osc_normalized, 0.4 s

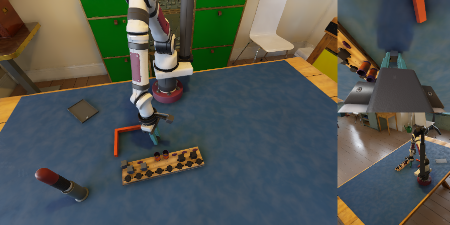R 301 -99 18, 7 11 -99, -87 50 0, 20. Camera 654 -95 614, -63 9 -77, 18 98 -3

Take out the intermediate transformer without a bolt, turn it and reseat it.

[0.094, -0.012, 0.275, -0.001, -0.001, -0.193, 0.99]
